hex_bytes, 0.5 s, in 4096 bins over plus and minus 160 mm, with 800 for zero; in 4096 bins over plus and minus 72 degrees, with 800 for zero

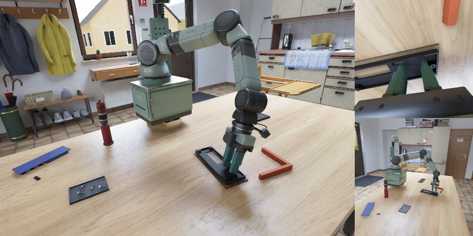R 152 404 551, -28 94 -16, 37 -5 -93, 32. Camera 1195, -2 37 93, 100 6 0

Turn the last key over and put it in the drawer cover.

802804804800800800A9F
